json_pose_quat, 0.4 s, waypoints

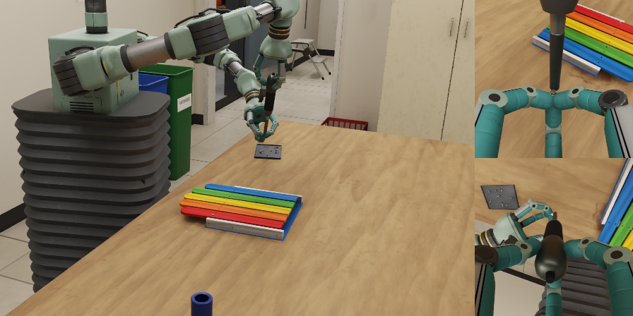R 541 48 1083, -10 23 -97, -53 -84 -15, 28, tips 0 -25 144, 18 10 143, -18 11 143. L 520 98 894, 27 -78 -56, -69 -56 45, 0, tips 0 7 133, 7 -4 133, -6 -4 134. Base. Camera 621 -1565 1421, -10 94 -34, 99 12 2
{"right": {"position": [0.541, 0.048, 1.083], "rotation": [0.100, -0.955, 0.268, 0.078], "gripper": 0.028, "thumb": [0.000, -0.025, 0.144], "index": [0.018, 0.010, 0.143], "middle": [-0.018, 0.011, 0.143]}, "left": {"position": [0.520, 0.098, 0.894], "rotation": [0.369, 0.837, -0.287, 0.286], "gripper": 0.000, "thumb": [0.000, 0.007, 0.133], "index": [0.007, -0.004, 0.133], "middle": [-0.006, -0.004, 0.134]}, "base": [0.000, 0.000, 0.000]}

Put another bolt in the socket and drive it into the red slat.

{"right": {"position": [0.539, 0.052, 1.083], "rotation": [0.088, -0.895, 0.427, 0.089], "gripper": 0.014, "thumb": [-0.001, -0.010, 0.136], "index": [0.003, 0.001, 0.135], "middle": [-0.001, -0.002, 0.132]}, "left": {"position": [0.520, 0.099, 0.893], "rotation": [0.371, 0.836, -0.286, 0.285], "thumb": [0.000, 0.003, 0.130], "index": [0.001, 0.000, 0.128], "middle": [-0.001, 0.000, 0.129]}}
